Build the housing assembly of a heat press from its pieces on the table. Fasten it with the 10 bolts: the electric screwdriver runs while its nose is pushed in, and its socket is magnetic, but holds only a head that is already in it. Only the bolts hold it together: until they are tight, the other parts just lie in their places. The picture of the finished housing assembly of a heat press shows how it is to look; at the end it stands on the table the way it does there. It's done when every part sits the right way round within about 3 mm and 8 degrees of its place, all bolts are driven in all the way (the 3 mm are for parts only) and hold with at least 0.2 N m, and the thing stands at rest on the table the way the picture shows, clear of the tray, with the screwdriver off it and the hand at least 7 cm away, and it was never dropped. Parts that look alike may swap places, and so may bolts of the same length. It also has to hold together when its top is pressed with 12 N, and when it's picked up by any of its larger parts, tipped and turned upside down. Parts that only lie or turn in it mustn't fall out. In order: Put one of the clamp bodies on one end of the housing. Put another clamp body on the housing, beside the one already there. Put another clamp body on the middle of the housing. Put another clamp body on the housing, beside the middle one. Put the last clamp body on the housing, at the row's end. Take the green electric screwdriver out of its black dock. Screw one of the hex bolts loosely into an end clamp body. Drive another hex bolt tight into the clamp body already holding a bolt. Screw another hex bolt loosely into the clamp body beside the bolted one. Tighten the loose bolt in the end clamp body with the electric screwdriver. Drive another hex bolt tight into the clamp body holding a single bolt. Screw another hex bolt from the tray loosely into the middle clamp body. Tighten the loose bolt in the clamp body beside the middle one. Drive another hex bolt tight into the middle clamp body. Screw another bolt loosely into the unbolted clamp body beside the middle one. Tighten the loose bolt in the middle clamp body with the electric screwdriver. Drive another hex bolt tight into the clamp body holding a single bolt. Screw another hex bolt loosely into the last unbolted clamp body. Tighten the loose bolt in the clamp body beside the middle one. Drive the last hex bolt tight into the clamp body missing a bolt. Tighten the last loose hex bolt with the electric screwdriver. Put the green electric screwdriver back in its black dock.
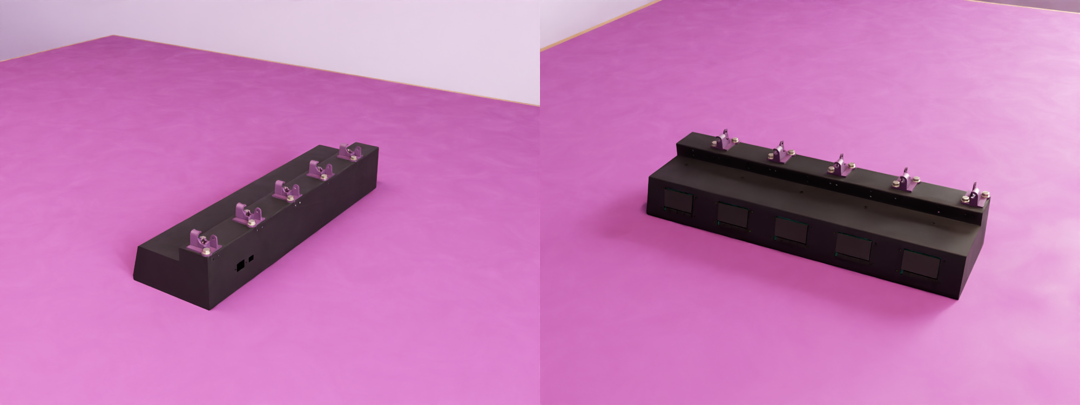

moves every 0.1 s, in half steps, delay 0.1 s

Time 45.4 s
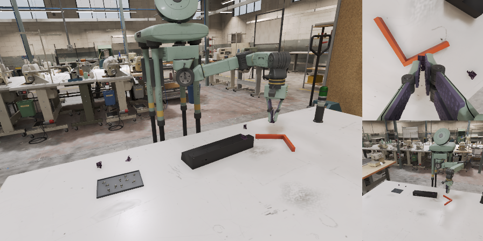C520 R597577462501600500416500554007e591520552

R413494465500446500500
R413494463500446502500
R410494459498444502500
R412496461500444500500
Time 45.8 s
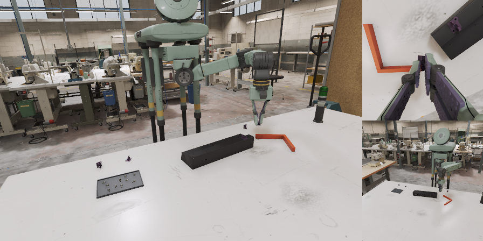C520 R577576454500600501401500516007e590516544

R415498464500446500500
R417502466498446500500
R422506470498448500500
R432506472500452502500
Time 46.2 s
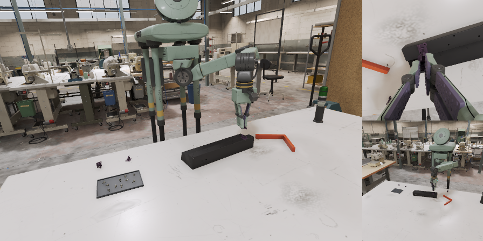C520 R558576446501600500403501474007e585512532

R449506478500462502500
R462508483500478500500
R472510489
R489506495
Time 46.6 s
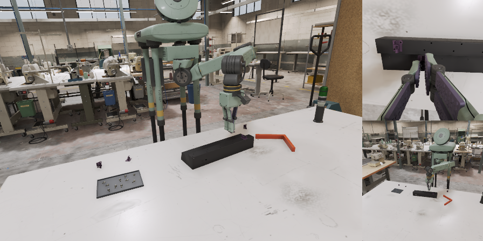C520 R546577441500600501414501448007e581510524

R498502498498500502500
hold
hold
hold
